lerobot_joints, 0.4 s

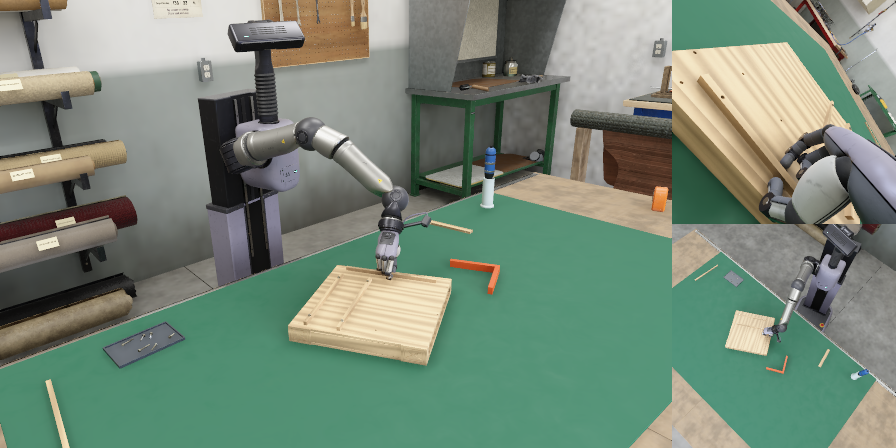R joints 113 -4 2 60 -46 -55 106, 629 -212 35, 0 0 -100, 27 -96 0, 7, tips 15 26 90, 16 52 91, 5 37 53, -9 36 47. Torso joints 666. Base. Camera 1242 -1239 654, -56 74 -37, 81 59 -4
{"j1.pos": 113.3, "j2.pos": -3.9, "j3.pos": 1.5, "j4.pos": 59.7, "j5.pos": -46.1, "j6.pos": -55.0, "j7.pos": 106.4, "grip.pos": 8, "thumb_x.pos": 15.2, "thumb_y.pos": 25.5, "thumb_z.pos": 90.0, "index_x.pos": 15.8, "index_y.pos": 52.1, "index_z.pos": 90.9, "middle_x.pos": 5.4, "middle_y.pos": 37.5, "middle_z.pos": 53.3, "ring_x.pos": -8.6, "ring_y.pos": 35.8, "ring_z.pos": 47.2, "t1.pos": 666.1, "forward.pos": 0.0, "left.pos": 0.0, "turn_left.pos": 0.0}

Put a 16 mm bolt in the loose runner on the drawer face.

{"j1.pos": 116.0, "j2.pos": -3.7, "j3.pos": 1.9, "j4.pos": 60.6, "j5.pos": -45.4, "j6.pos": -56.4, "j7.pos": 104.9, "grip.pos": 8, "thumb_x.pos": 15.3, "thumb_y.pos": 25.4, "thumb_z.pos": 90.1, "index_x.pos": 14.8, "index_y.pos": 53.1, "index_z.pos": 90.9, "middle_x.pos": 5.4, "middle_y.pos": 37.0, "middle_z.pos": 58.9, "ring_x.pos": -8.6, "ring_y.pos": 34.2, "ring_z.pos": 51.9, "t1.pos": 666.1, "forward.pos": 0.1, "left.pos": 0.1, "turn_left.pos": 0.0}
